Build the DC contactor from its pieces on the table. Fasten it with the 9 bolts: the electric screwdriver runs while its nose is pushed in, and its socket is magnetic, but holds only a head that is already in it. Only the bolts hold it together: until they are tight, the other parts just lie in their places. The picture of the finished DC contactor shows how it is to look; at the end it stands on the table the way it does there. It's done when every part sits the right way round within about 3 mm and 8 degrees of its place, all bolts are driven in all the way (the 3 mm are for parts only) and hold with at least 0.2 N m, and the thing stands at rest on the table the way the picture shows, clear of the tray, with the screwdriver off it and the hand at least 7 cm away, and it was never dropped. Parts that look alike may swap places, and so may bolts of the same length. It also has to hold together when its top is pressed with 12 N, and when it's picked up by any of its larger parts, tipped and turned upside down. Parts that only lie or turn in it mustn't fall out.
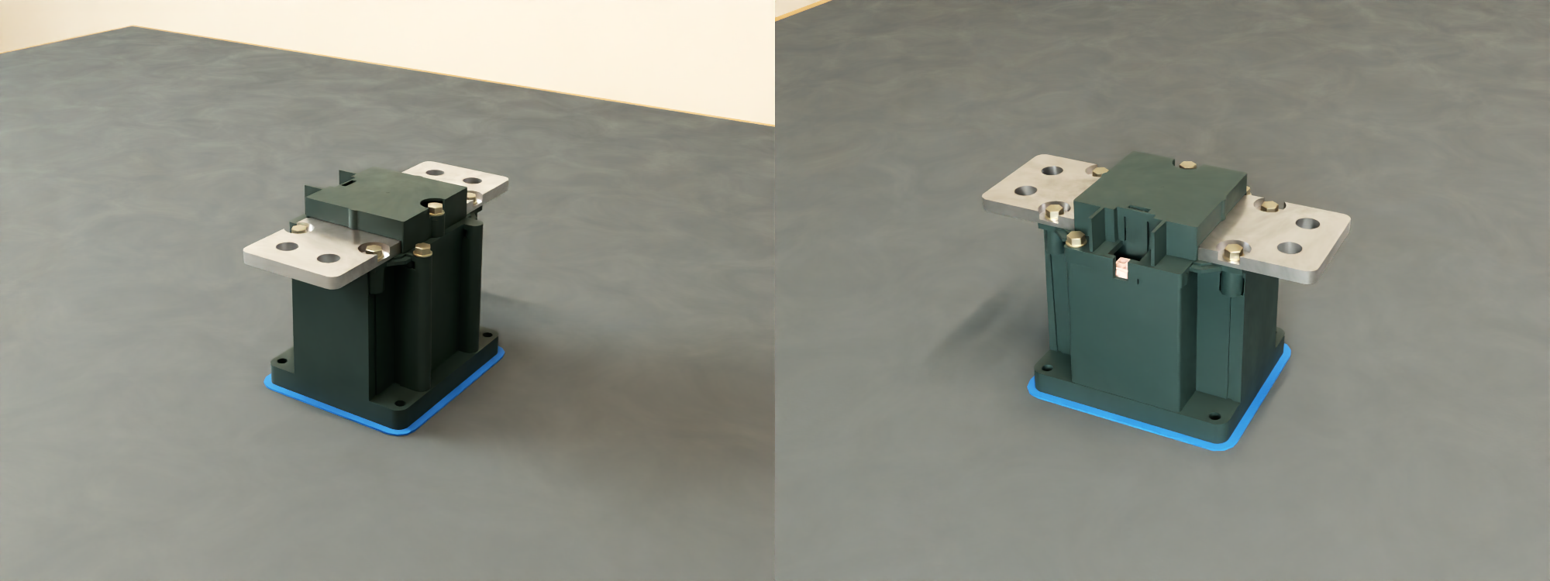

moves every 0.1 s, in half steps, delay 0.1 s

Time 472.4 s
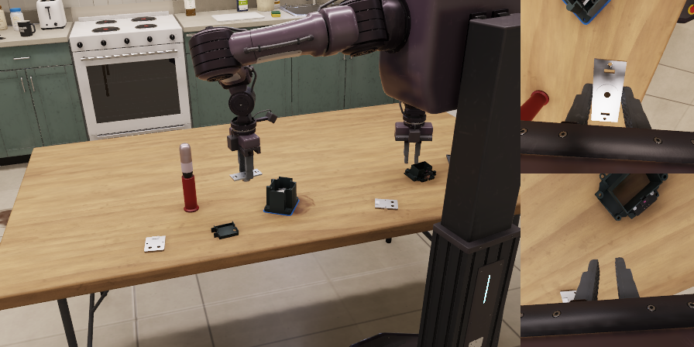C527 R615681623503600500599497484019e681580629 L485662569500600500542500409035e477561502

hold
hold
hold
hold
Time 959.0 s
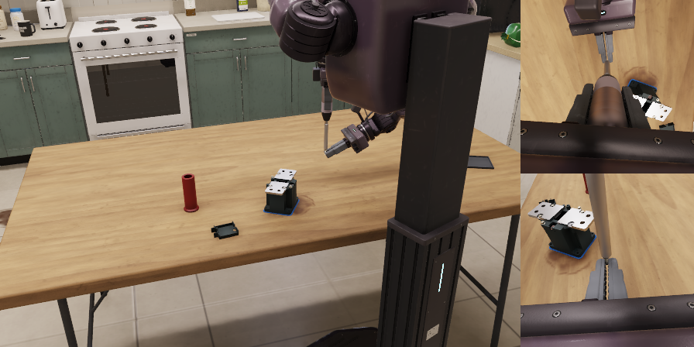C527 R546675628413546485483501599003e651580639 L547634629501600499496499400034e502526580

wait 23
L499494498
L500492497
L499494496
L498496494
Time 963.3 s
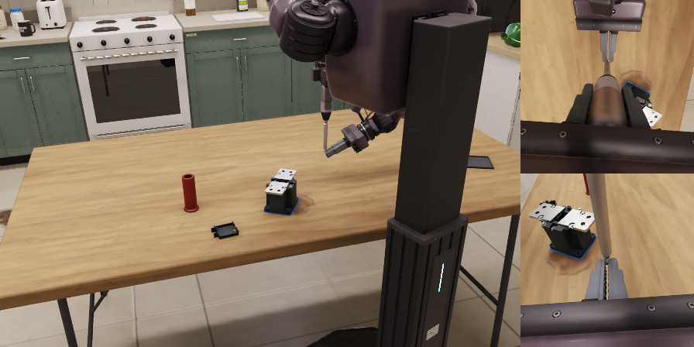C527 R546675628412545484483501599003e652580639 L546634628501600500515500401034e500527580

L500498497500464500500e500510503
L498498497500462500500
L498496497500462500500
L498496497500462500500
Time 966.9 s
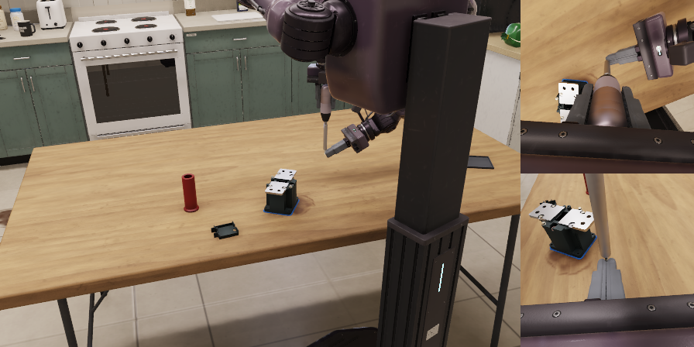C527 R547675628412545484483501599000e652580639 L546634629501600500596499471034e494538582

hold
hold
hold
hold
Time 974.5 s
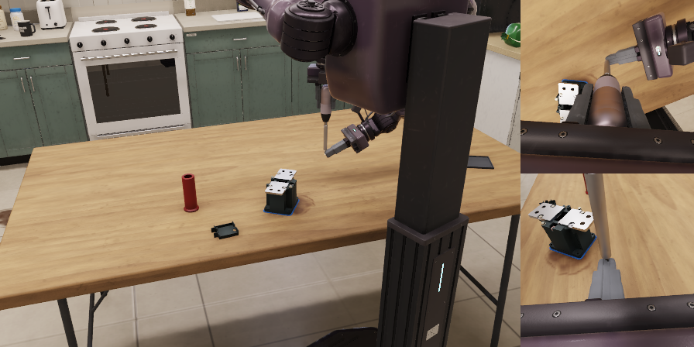C527 R546675628412546484483501599000e652580639 L546634628501600500596499471034e494538581

hold
hold
hold
hold
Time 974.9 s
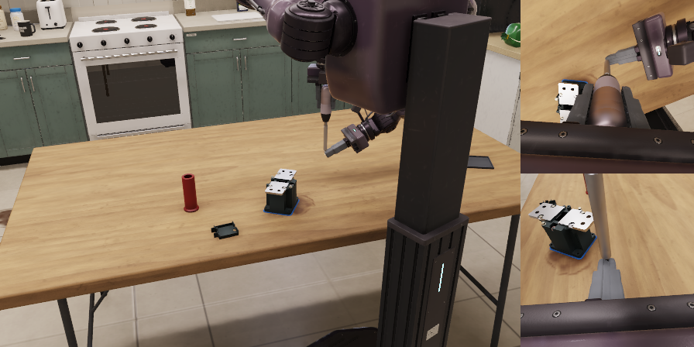C527 R547675628412546484483501599000e652580639 L546634628501600500596499471034e494538581

hold
hold
hold
hold
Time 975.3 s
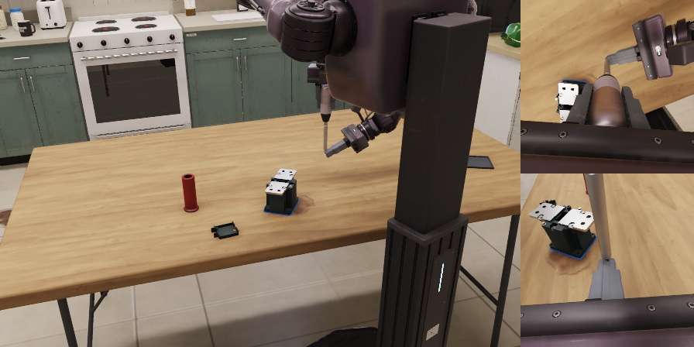C527 R546675628412546484483501599000e651580639 L546634628501600501596499471034e494538581

hold
hold
hold
hold
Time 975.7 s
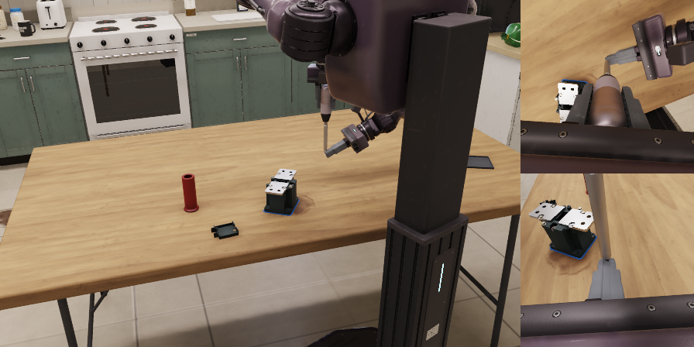C527 R546675628412546484483501599000e651580639 L546634628501600500596499471034e494538581

hold
hold
hold
hold
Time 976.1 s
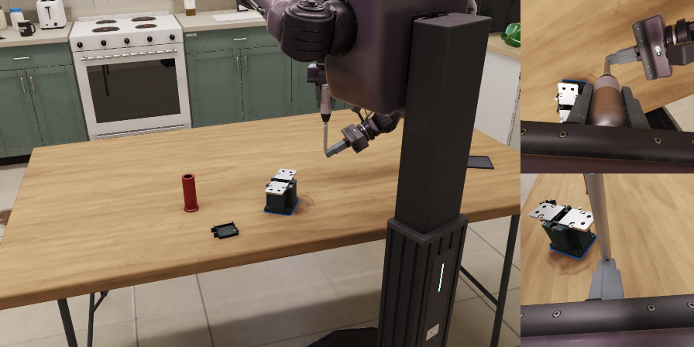C527 R546675628412546484483501599000e651580639 L546634628501600500596499471034e494538581

hold
hold
hold
hold
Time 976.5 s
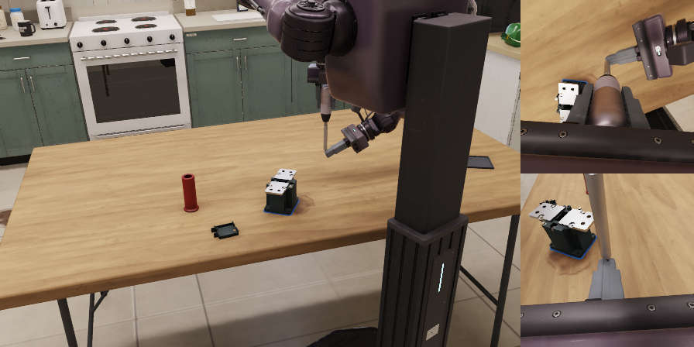C527 R546675628412546484483501599000e651580639 L546634628501600500596499471034e494538581

hold
hold
hold
hold
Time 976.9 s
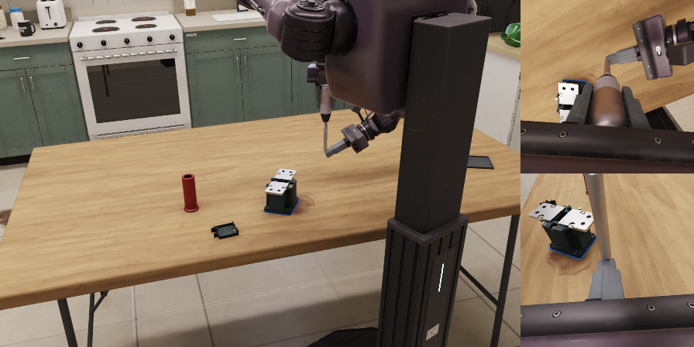C527 R546675628412545484483501599000e651580639 L546635628501600500596499471034e494538581

hold
hold
hold
hold
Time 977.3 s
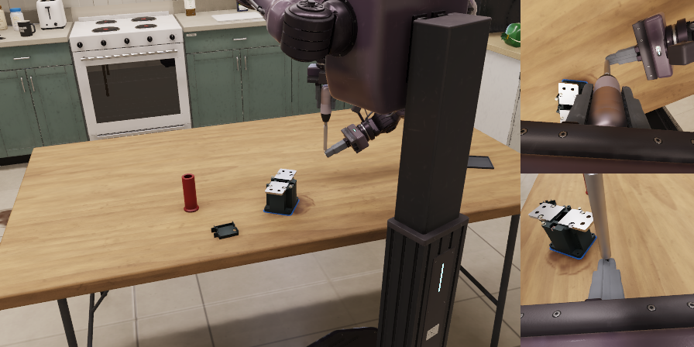C527 R546675628412545484483501599000e652580639 L546634628501600500596499471034e494538581

hold
hold
hold
hold
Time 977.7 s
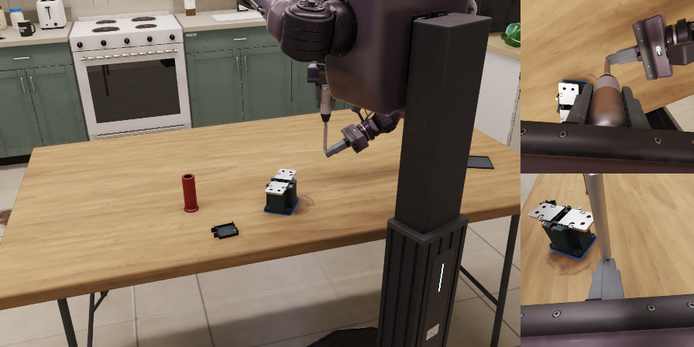C527 R546675628412545484483501599000e651580639 L546635628501600500596499471034e494538581

hold
hold
hold
hold
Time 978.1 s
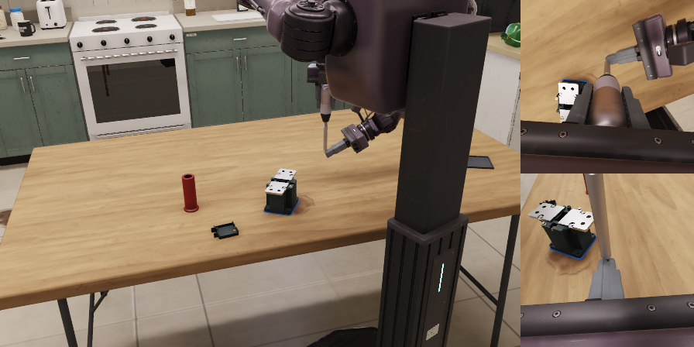C527 R546675628412546484483501599000e651580639 L546634628501600500596499471034e494538581

hold
hold
hold
hold
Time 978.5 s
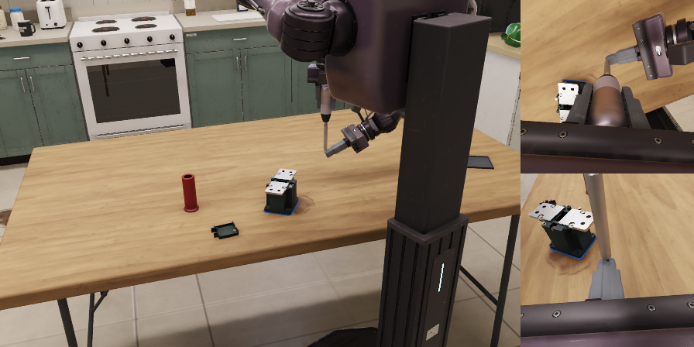C527 R546675628412545484483501599000e652580639 L546634628501600500596499471034e494538581

hold
hold
hold
hold
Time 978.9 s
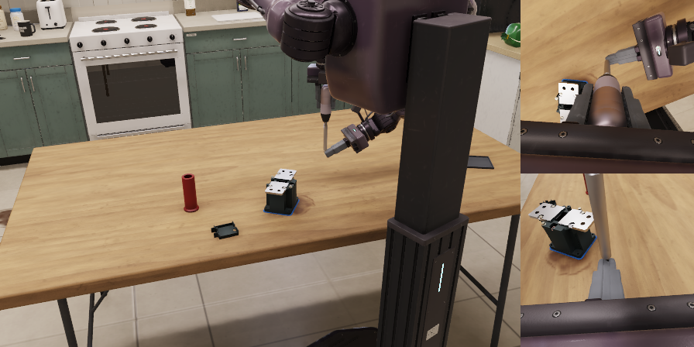C527 R546675628412546484483501599000e651580639 L546635628501600500596499471034e494538581

hold
hold
hold
hold
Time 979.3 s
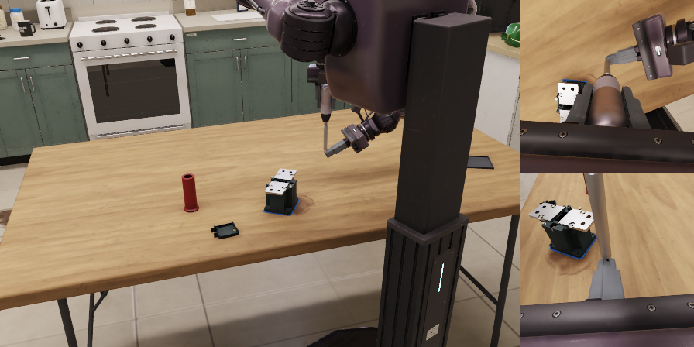C527 R546675628412546484483501599000e651580639 L546634628501600500596499471034e494538581

hold
hold
hold
hold
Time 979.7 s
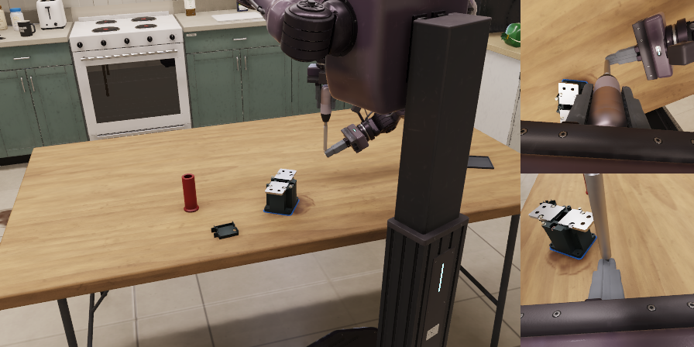C527 R546675628412546484483501599000e651580639 L546634628501600500596499471034e494538581

hold
hold
hold
hold
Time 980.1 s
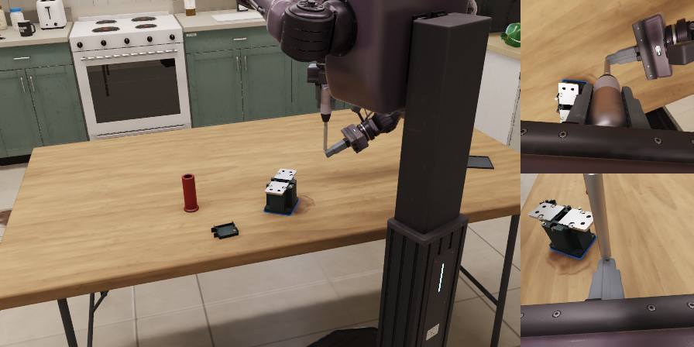C527 R546675628412546484483501599000e651580639 L546634628501600500596499471034e494538581

hold
hold
hold
hold
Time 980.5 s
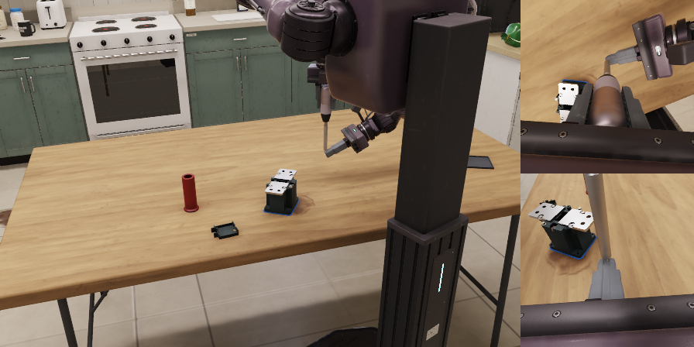C527 R546675628412546484483501599000e651580639 L546634628501600500596499471034e494538581

hold
hold
hold
hold
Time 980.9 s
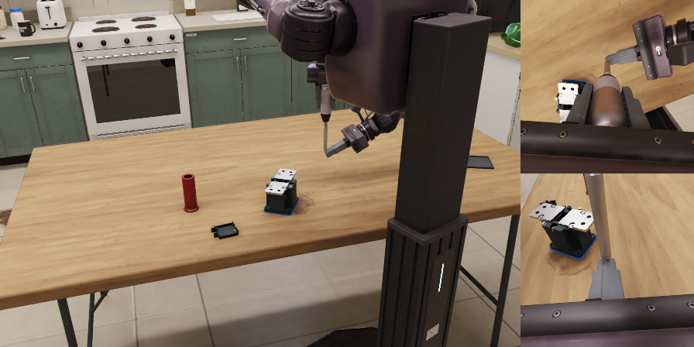C527 R546675628412545484483501599000e651580639 L546635628501600500596499471034e494538581

hold
hold
hold
hold
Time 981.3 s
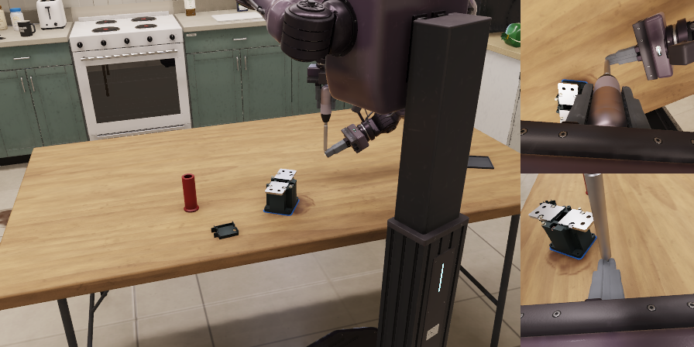C527 R546675628412545484483501599000e652580639 L546635628501600500596499471034e494538581

hold
hold
hold
hold
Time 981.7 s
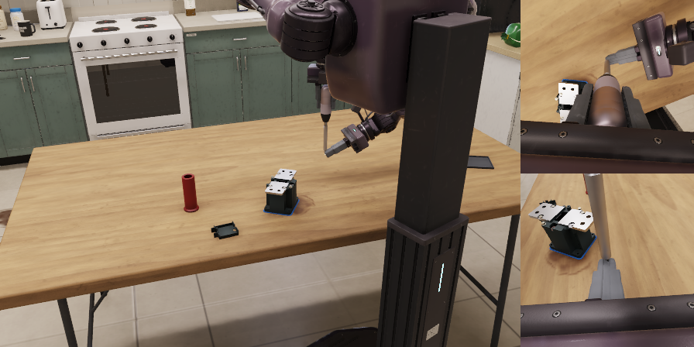C527 R546675628412546484483501599000e651580639 L546634628501600500596499471034e494538581

hold
hold
hold
hold
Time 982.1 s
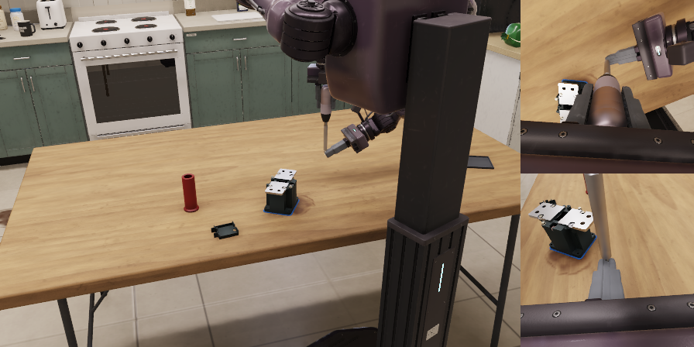C527 R546675628412546484483501599000e651580639 L546634628501600500596499471034e494538581

hold
hold
hold
hold
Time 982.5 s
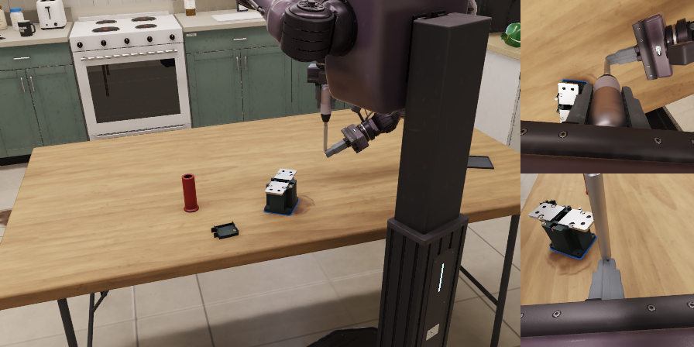C527 R546675628412546484483501599000e651580639 L546634628501600500596499471034e494538581

hold
hold
hold
hold
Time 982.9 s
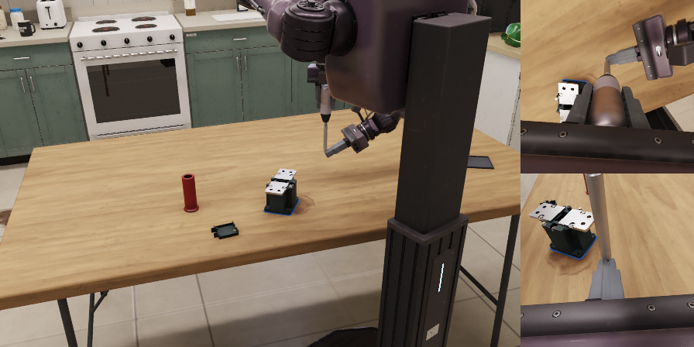C527 R546675628412545484483501599000e652580639 L546635628501600500596499471034e494538581

hold
hold
hold
hold
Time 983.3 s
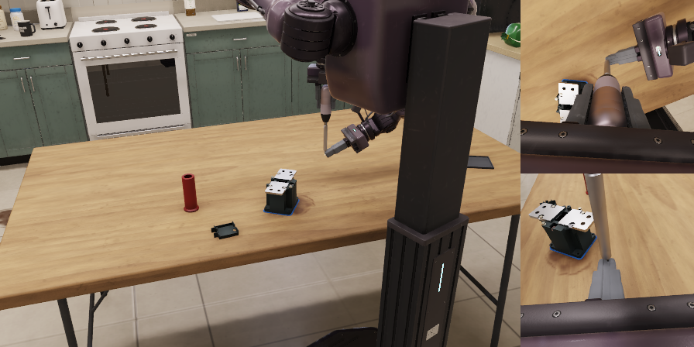C527 R546675628412545484483501599000e652580639 L546635628501600500596499471034e494538581

hold
hold
hold
hold
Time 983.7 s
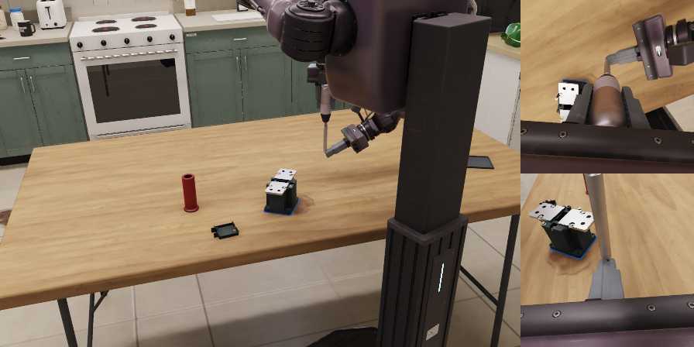C527 R546675628412546484483501599000e651580639 L546635628501600500596499471034e494538581

hold
hold
hold
hold
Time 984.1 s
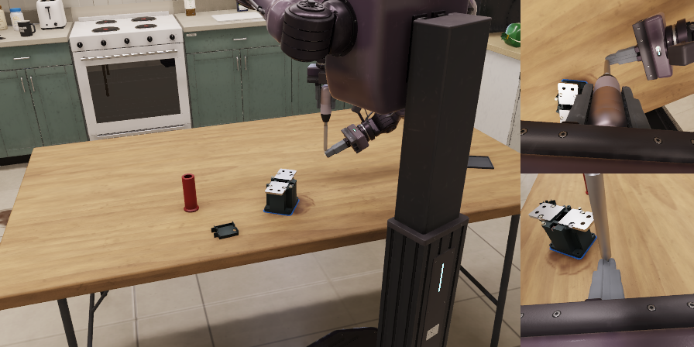C527 R547675628412545484483501599000e652580639 L546635628501600500596499471034e494538581

hold
hold
hold
L500496497501500502500
